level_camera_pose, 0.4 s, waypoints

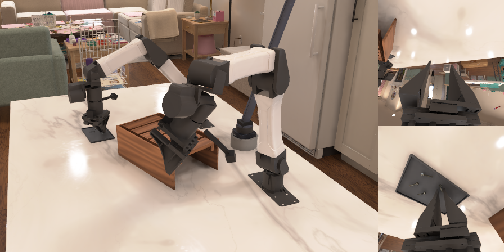R -347 663 1507, -1 100 -1, 97 0 -25, 12. L -38 486 882, -56 80 19, -32 -1 -95, 45. Camera 1443, 0 40 92, 100 0 0
R413666627499600499597500475012 L491621470444580519468499405045

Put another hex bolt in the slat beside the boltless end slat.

R413667626500600499597500475000 L491621471
